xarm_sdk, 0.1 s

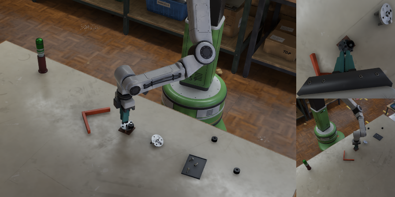R 747 -117 73, -1 -1 -100, 63 77 -1, 7. Base. Camera 2071 450 1349, -73 -26 -63, -37 93 5
arm.set_servo_cartesian([746.5, -116.6, 72.9, -179.6, -0.1, 140.7])
arm.set_gripper_position(60)
base.move(0.0, 0.0, 0.0)

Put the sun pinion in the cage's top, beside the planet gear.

arm.set_servo_cartesian([745.2, -115.3, 62.9, -179.5, -0.1, 140.6])
arm.set_gripper_position(0)
